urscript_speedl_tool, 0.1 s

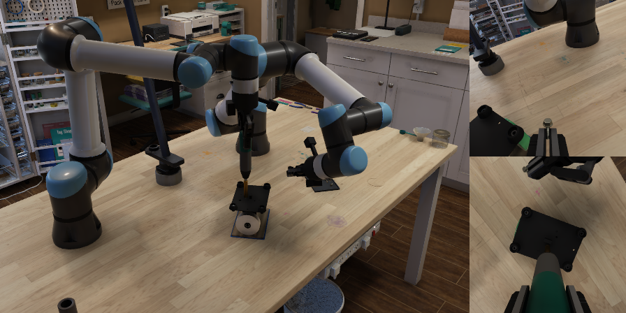R 21 548 1215, 0 100 0, 18 0 -98, 35. L 173 688 1256, -47 51 72, 88 23 41, 3. Camera 855, -1 45 89, 100 2 0

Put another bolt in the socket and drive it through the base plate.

speedl(in_tool([0.001, 0.000, 0.000, 0.00, 0.00, 0.00]), a=5) # right
rq_move(180) # right
speedl(in_tool([0.003, -0.105, -0.048, 0.39, 0.37, -0.42]), a=5) # left
rq_move(255) # left
